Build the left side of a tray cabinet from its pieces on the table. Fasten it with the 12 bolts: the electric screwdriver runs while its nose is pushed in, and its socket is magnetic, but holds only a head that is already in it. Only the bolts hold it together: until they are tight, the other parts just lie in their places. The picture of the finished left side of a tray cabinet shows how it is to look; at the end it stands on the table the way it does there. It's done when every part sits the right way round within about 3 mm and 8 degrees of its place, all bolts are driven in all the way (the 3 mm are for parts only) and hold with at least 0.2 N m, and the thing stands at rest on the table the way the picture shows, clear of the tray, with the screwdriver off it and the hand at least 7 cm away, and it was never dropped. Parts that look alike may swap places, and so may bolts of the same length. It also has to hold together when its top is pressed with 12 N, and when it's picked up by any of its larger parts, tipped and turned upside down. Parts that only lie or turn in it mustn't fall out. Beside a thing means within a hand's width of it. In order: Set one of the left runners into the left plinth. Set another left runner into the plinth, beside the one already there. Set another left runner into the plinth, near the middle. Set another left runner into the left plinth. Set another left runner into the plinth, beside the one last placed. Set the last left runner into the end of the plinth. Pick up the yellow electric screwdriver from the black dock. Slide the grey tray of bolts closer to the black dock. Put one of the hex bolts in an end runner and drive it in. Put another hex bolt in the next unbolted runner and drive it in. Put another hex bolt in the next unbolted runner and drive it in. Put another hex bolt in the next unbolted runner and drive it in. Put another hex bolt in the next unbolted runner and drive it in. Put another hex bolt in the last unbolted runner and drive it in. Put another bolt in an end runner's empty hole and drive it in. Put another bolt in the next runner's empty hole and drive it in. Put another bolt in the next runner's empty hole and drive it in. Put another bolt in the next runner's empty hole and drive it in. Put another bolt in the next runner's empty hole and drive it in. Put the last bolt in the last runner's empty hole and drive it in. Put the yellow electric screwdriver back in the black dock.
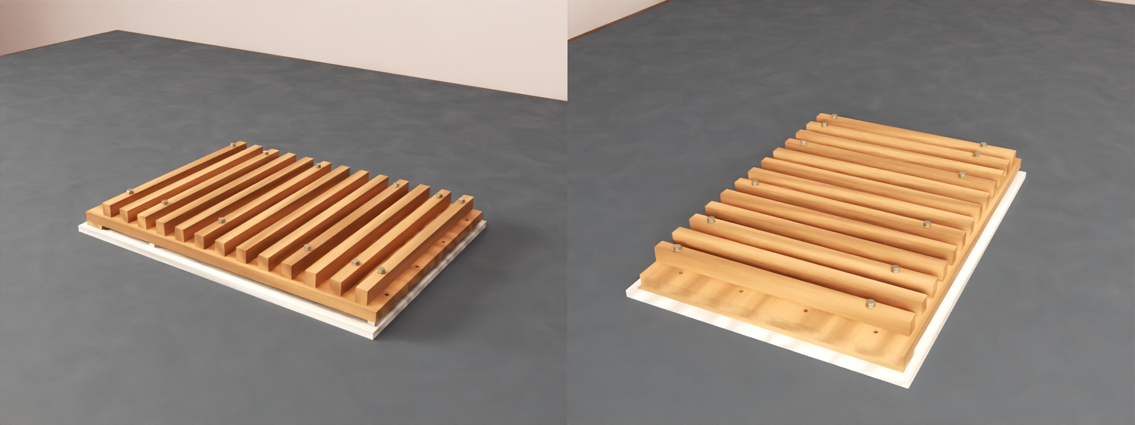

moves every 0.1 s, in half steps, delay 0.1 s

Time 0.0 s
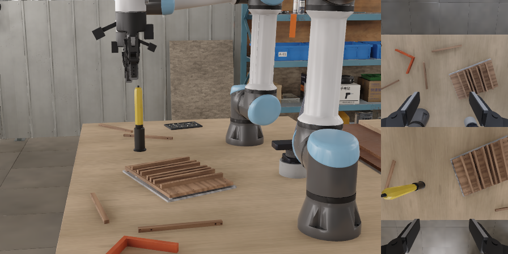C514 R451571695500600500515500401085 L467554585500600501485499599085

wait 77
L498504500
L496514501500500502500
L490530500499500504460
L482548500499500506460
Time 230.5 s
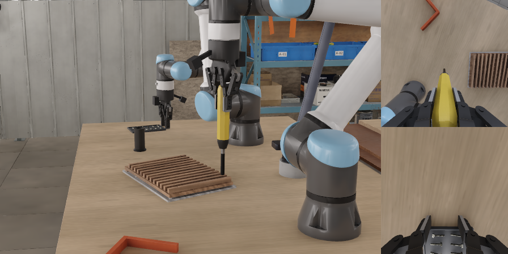C514 R475640823499600501535501406050 L523570573499600500450499587029

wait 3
R500496500
R502488500
R500478500
R498464498500498500500
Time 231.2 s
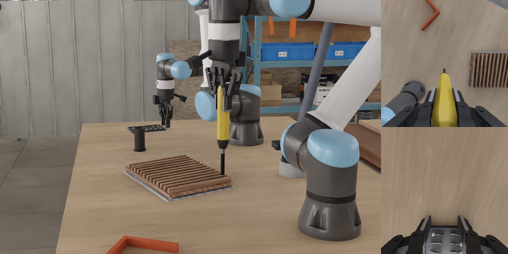C514 R475638823499600501535501406050 L523570573499600500450499587029

R497456494500492500462
R492454491502480500500
R488464488504468499500
R484482481504456499500
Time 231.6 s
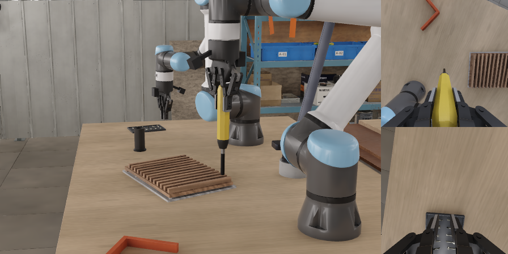C514 R474629822499600502545502411010 L523570573499600500450499587029

R479496476504446499500
R475504474506440499500
R474506472506436501500
R476508472506436499500
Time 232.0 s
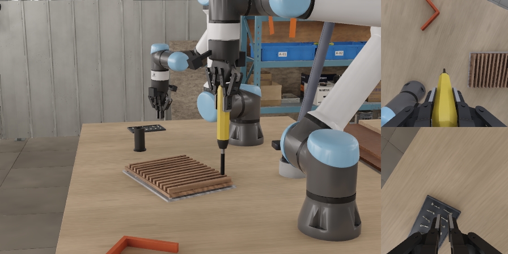C514 R469628816498600506578505438012 L523570573499600500450499587029

R476508472506438499500
R476506472506438499500
R476506472507438497500
R475506474507438497500
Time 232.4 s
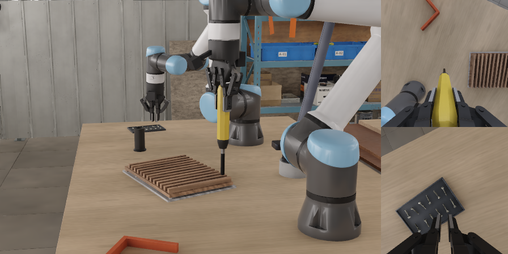C514 R464629810497599509598505481012 L523570573499600500450499587029

R477506476507440497500
R482506479506448497500
R484506481506458497500
R489504486504470497500
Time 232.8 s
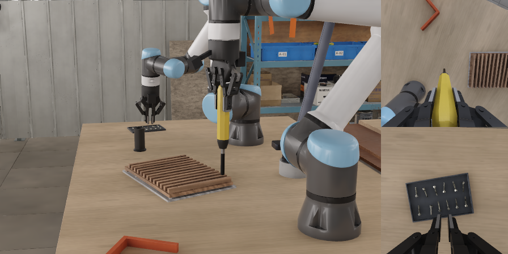C514 R459631805495599513597502524012 L523570573499600500450499587029

R495502493502482500500
R497500496
hold
hold
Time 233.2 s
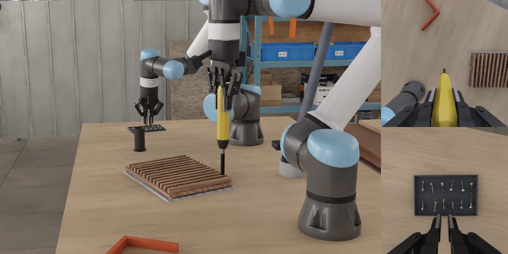C514 R458631803494599514594500535012 L523570573499600500450499587029

hold
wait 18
R498496500500500498500
R498490500498498498500
R500486502493498497500
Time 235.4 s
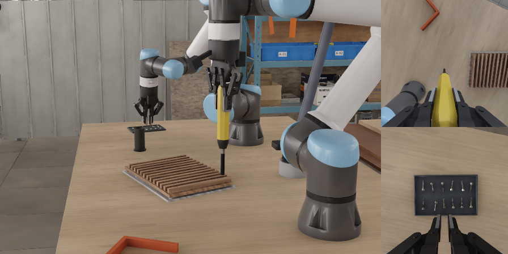C514 R458630803495599514594500535012 L523570573499600500450499587029

R501484504484496493500
R501486506475492489500
R500488508468490484500
R500492508464490483500
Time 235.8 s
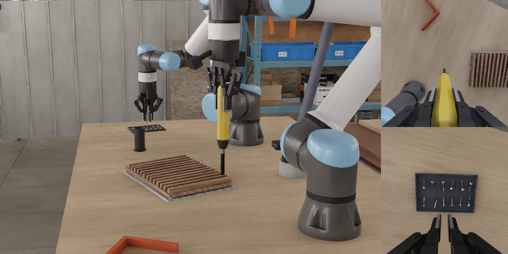C514 R458628804501600500592499539012 L523570573499600500450499587029

R500498508464490483500
R499500506469492488500
R501502504478494492500
R501500504487496494500
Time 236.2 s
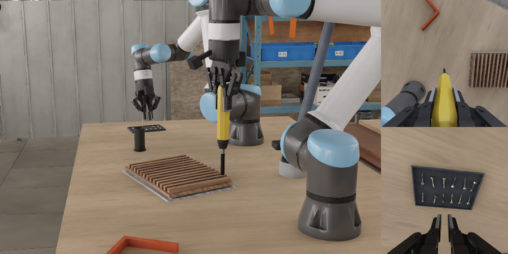C514 R458627806512597477589500546012 L523570573499600500450499587029

hold
R500500500
hold
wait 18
R498502502498500498500
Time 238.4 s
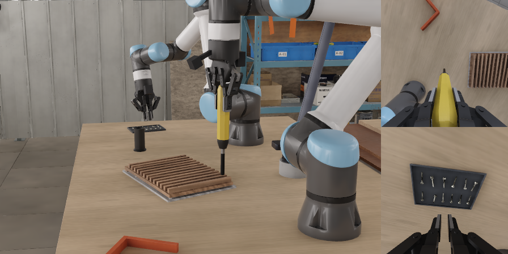C514 R458627806514595473588500547012 L523570573499600500450499587029

R494504509493500497500
R490508520487500494500
R484514534478502490500
R478518543473502485500
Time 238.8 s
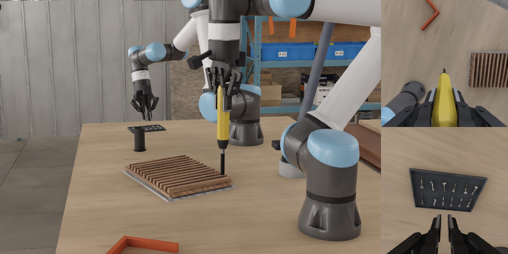C514 R456628809517593466589500546012 L523570573499600501450499587029

R474522546470500483500
R475524541473500487500
R483522530480500490500
R491516518489500494500
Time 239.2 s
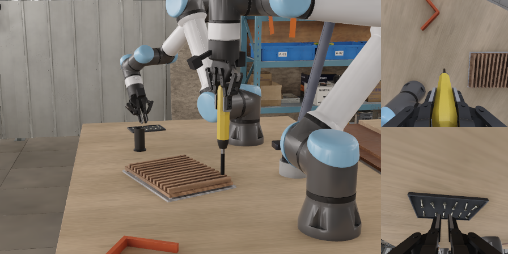C514 R451633818526582449589500546012 L523570573499600501450499587029

R497512507
R500506502498500500500
R500504500
hold
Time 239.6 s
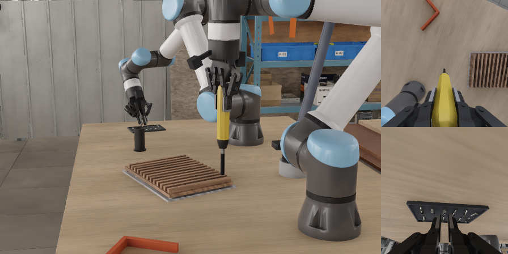C514 R450635820528579446589500546012 L523570573499600500450499587029

hold
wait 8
R502500498
hold
hold
